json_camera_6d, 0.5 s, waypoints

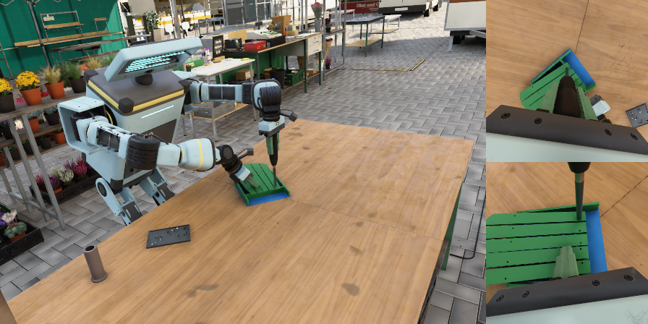R 50 90 1429, 63 56 54, 41 34 -84, 0. L 116 -49 1361, 9 91 41, -58 38 -72, 33. Base. Camera 1484, -9 -91 -41
{"right": {"position": [0.050, 0.090, 1.429], "rotation": [0.657, -0.754, 0.014, 0.414, 0.345, -0.843], "gripper": 0.000}, "left": {"position": [0.116, -0.049, 1.361], "rotation": [0.807, 0.177, -0.564, -0.584, 0.383, -0.715], "gripper": 0.033}, "base": [0.000, 0.000, 0.000]}

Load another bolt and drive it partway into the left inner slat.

{"right": {"position": [0.051, 0.091, 1.430], "rotation": [0.659, -0.752, 0.015, 0.414, 0.345, -0.842], "gripper": 0.000}, "left": {"position": [0.116, -0.071, 1.370], "rotation": [0.808, 0.180, -0.562, -0.583, 0.383, -0.716], "gripper": 0.000}, "base": [0.000, 0.000, 0.000]}
